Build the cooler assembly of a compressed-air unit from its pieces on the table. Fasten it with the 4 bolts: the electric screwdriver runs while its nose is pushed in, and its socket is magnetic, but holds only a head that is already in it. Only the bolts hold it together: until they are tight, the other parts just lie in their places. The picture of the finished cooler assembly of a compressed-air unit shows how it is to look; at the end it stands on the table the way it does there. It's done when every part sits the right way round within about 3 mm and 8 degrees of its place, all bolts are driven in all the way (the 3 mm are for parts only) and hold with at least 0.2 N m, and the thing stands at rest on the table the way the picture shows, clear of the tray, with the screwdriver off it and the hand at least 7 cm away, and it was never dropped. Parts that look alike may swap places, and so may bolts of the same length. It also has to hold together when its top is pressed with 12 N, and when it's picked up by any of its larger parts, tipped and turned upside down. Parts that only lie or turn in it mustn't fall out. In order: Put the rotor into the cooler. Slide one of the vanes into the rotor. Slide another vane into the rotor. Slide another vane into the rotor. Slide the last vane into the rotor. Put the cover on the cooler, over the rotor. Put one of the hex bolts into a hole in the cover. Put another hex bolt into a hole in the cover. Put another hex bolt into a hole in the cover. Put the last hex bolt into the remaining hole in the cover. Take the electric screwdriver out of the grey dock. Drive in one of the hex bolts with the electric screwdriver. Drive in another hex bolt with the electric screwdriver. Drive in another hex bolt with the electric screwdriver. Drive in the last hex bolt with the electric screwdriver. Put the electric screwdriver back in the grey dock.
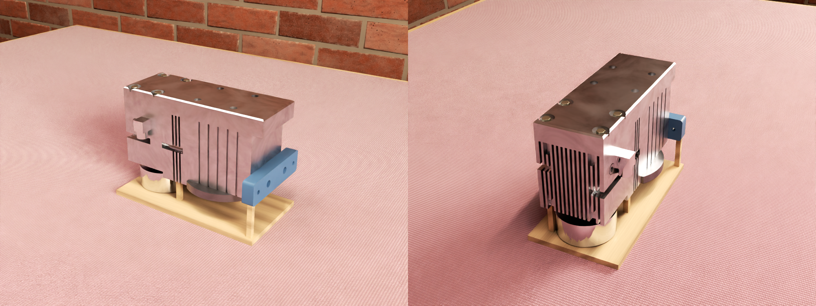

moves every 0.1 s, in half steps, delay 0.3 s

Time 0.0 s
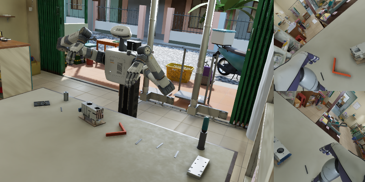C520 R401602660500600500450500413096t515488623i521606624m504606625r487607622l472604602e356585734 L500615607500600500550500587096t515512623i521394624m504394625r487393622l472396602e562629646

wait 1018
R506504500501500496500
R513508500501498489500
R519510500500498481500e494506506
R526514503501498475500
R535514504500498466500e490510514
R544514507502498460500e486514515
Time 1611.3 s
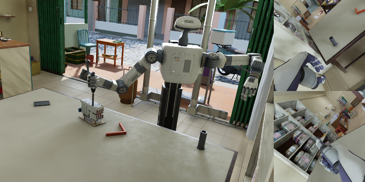C520 R455614606593500463463493407000t565595579i522534567m506530562r489532568l472541575e480650689 L683623604500600500556500583016t515469624i523438625m506438625r490460566l479461560e729576698

R496512499
R498512499
hold
R498514499
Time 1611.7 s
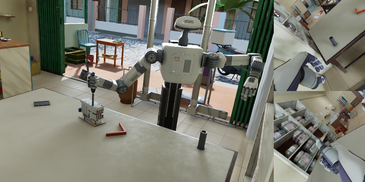C520 R455615606593500463463493407000t565595579i522534567m506530562r489532568l472541575e480650689 L683623604500600500556500583016t515469624i523438625m506438625r490460566l479461560e729576698

hold
R496512499
R495512497
R495514497
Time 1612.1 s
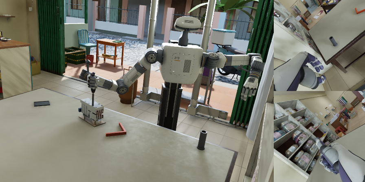C520 R455615606593501463463493407000t565595579i523534567m506530562r489532568l472541575e480650689 L683623604500600500556500583016t515469624i523438625m506438625r490460566l479461560e729576698

hold
hold
hold
hold
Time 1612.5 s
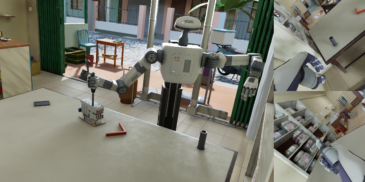C520 R455615606593500463463493407000t565595579i523534567m506530562r489532568l472541575e480650689 L683623604500600500556500583016t515469624i523438625m506438625r490460566l479461560e729576698

hold
hold
R496514499
hold
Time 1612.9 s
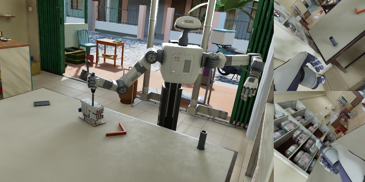C520 R455615606593500463463493407000t565595579i523534567m506530562r489532568l472541575e480650689 L683623604500600500556500583016t515469624i523438625m506438625r490460566l479461560e729576698

hold
hold
hold
R496514499
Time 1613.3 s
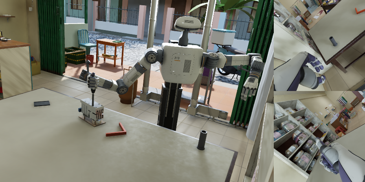C520 R455615606593500463463493407000t565595579i523534567m506530562r489532568l472541575e480650689 L683623604500600500556500583016t515469624i523438625m506438625r490460566l479461560e729576698

hold
hold
hold
hold
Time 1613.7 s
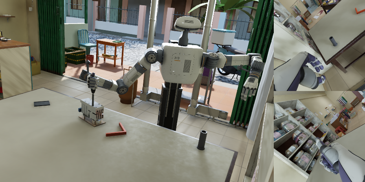C520 R455615606593500463463493407000t565595579i523534567m506530562r489532568l472541575e480650689 L683623604500600500556500583016t515469624i523438625m506438625r490460566l479461560e729576698

R498514499
hold
hold
R495514497
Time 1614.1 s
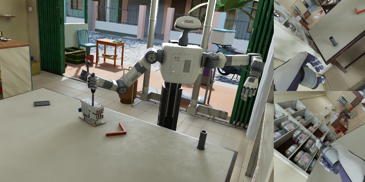C520 R455616606593500463463493407000t565595579i523534567m506530562r489532568l472541575e481650689 L683623604500600500556500583016t515469624i523438625m506438625r490460566l479461560e729576698

hold
hold
hold
hold
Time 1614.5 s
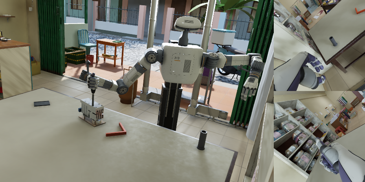C520 R455616606593501463463493407000t565595579i523534567m506530562r489532568l472541575e481650689 L683623604500600500556500583016t515469624i523438625m506438625r490460566l479461560e729576698

hold
Rr499501496
hold
Re520518471
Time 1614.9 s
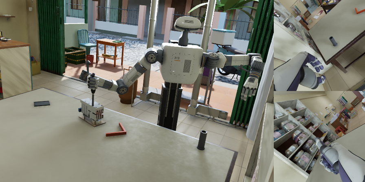C520 R455616606593501463463493407000t565595579i523534566m506529561r489532567l472541575e481650689 L683623604500600500556500583016t515469624i523438625m506438625r490460566l479461560e729576698

hold
hold
hold
hold
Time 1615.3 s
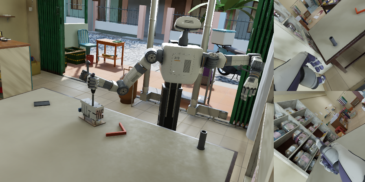C520 R455616606593500463463493407000t565595579i523534566m506529562r489531567l472541575e481651687 L683623604500600500556500583016t515469624i523438625m506438625r490460566l479461560e729576698

hold
hold
hold
hold
hold
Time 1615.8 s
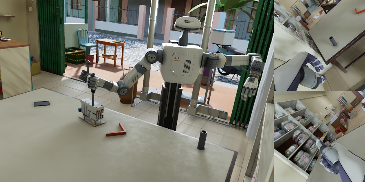C520 R455616606593501463463493407000t565595579i523534566m506529562r489531567l472541575e482652685 L683623604500600500556500583016t515469624i523438625m506438625r490460566l479461560e729576698

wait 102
R496508499
R496504499
R496494499
R496484499
R498474499
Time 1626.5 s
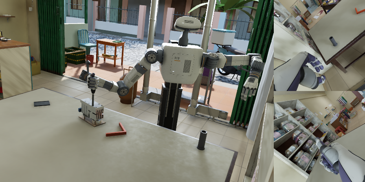C520 R455616606593500463463493407000t565595579i523534566m506529562r489531567l472541575e482652685 L683623604500600500556500583016t515469624i523438625m506438625r490460566l479461560e729576698

R502460499
R511454501
R522458497501498502500
R537470491501496502500
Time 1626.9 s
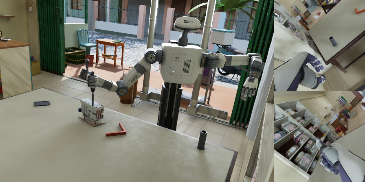C520 R454611605593499463463494407000t565595579i522534566m506529562r489531567l472541575e481651685 L682622604501600500556499583016t515469624i523438625m506438625r490460566l479461560e729576698

R550482487500492500500
R566492484500490500500
R576496483500490500500
R582498481501490502500
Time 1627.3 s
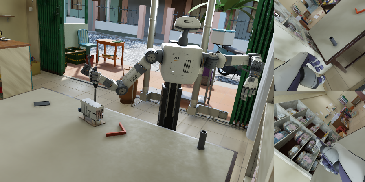C520 R460605604593499465465494407000t565595579i522534566m506529562r489531567l472541575e480651685 L682622604500600500556500583016t515469624i523438625m506438625r490460566l479461560e729576698

R584500480501488502500
R587500477501488502500
R589502477500488500500
R592502478500488500500
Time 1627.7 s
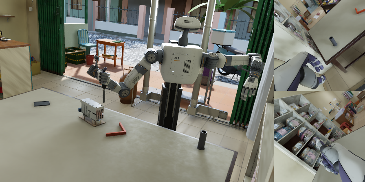C520 R477604600596499473473494404000t565595579i522534566m506529562r489531567l472541575e486655684 L682623604501600500556500583016t515469624i523438625m506438625r490460566l479461560e729576698

R594504478500488500500
R595504475501488502500
R593502476501488502500
R592502478500488500500
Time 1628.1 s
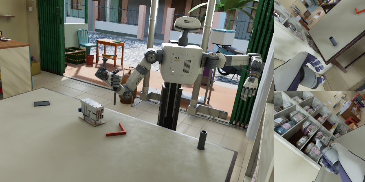C520 R494604596598499480480494402000t565595579i522534566m506529562r489531567l472541575e491657682 L682623604501600500556499583016t515469624i523438625m506438625r490460566l479461560e729576698

R590502481500488500500
R590502481499490502500
R592504478499490502500e531510478
R590506479501488502500
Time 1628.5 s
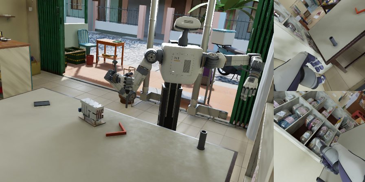C520 R513605592599498489489494401000t565595579i522534566m506529562r489531567l472541575e496660680 L682623604501600500556499583016t515469624i523438625m506438625r490460566l479461560e729576698

R591506476501488502500
R591506476501488502500
R593504476501488502500
R593502476501490502500e538506465
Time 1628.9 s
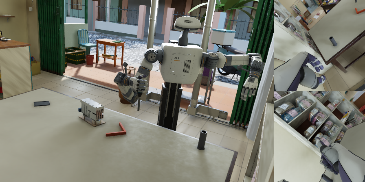C520 R532606588600499498498494400000t565595579i522534566m506529562r489531567l472541575e502662675 L682623604501600500556500583016t515469624i523438625m506438625r490460566l479461560e729576698

R593502476500490500500
R593502476500488500500
R591502476501488502500e522498462
R593502476501490502500e505492463
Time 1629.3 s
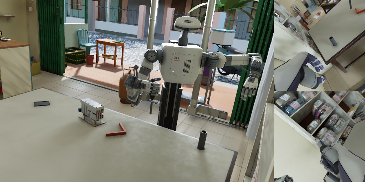C520 R552607583600499506506494400000t565595579i522534566m505529562r489531567l472541575e508663669 L682622604501600500556499583016t515469624i523438625m506438625r490460566l479461560e729576698

R594502478501490502500
R592502480501488502500e502488460
R592502478501488502500e505486456
R593504476499490502500e497482451
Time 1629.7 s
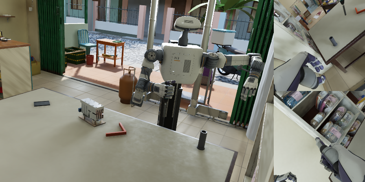C520 R571608578599498515515494401000t565595579i522534566m506530562r489531567l472541575e514663661 L682623604501600500556499583016t515469624i523438625m506438625r490460566l479461560e729576698

R595504477498490501500e503478447
R595504477501490502500e502474445
R595504475501488502500e504468438
R591504476501488502500e508468439
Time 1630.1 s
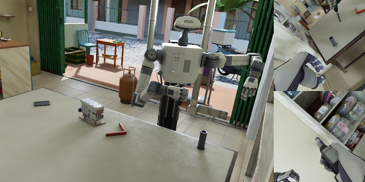C520 R591608574597499524524494403000t565595579i522534566m505530562r488531567l472541575e515660652 L682623604501600500556499583016t515469624i523438625m506438625r490460566l479461560e729576698

R589504475500490500500e510464438
R585506478500490500500e511460440
R576508481501492502500e513462446
R558510484501494502500e515472460
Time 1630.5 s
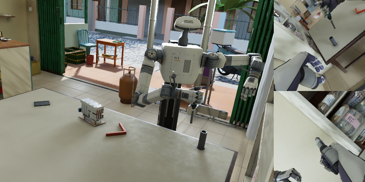C520 R610609570594499533533494406000t565595579i522534566m505530562r488531567l472541575e517654640 L682623604501600500556499583016t515469624i523438625m506438625r490460566l479461560e729576698

R540510488499496502500
R521510494
R510508497
R502504499500500500500
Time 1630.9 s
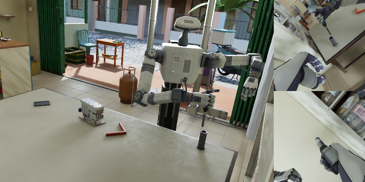C520 R625611567592498539538494408000t565595579i522534566m505530562r488531567l472541575e521647629 L682623604500600500556499583016t515469624i523438625m506438625r490460566l479461560e729576698

hold
hold
hold
hold
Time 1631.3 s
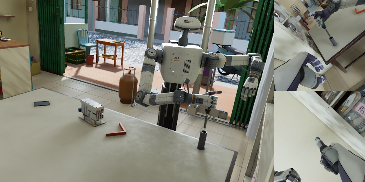C520 R627612566592498539539494408000t565595579i522534566m505530562r488531567l472541575e523647628 L682623604500600500556500583016t515469624i523438625m506438625r490460566l479461560e729576698

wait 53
R499502498
R499504496502500499500
R499508496508500498500
R501514496510500497500
R500520494510500497500
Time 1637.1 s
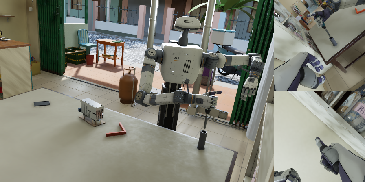C520 R627613566592498539539494408000t565595579i522534566m505530562r488531567l472541575e523647628 L682623604500600500556500583016t515469624i523438625m506438625r490460566l479461560e729576698

R500524494509500495500
R499528496
R501534502502500499500
R502546501
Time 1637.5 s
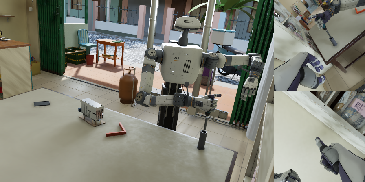C520 R627617565592492539539500408000t565595579i522534566m505530562r488531567l472541575e525649630 L682623604500600500556500583016t515469624i523438625m506438625r490460566l479461560e729576698

R504564499
R503586497i499502495
R503582495r500501496
R502552501
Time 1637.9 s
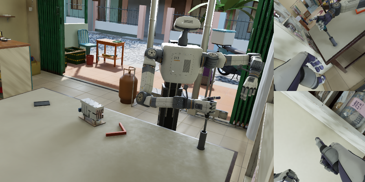C520 R626622565592495539539499408000t565595580i523534567m506530562r489531567l472541575e526650632 L682622605501600500556500583016t515469624i523438625m506438625r490460566l479461560e729576698

R500546508
R500540506
R502536501
R504526501
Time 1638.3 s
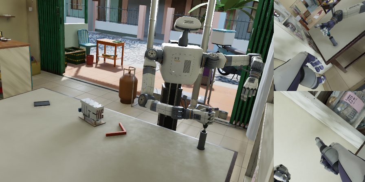C520 R627636564592492539539500408000t565595579i522534567m505530562r489531567l472541575e529654637 L682623603500600500556499583016t515469624i523438625m506438625r490460566l479461560e729577698

R503516503
R501508504
hold
R501502502
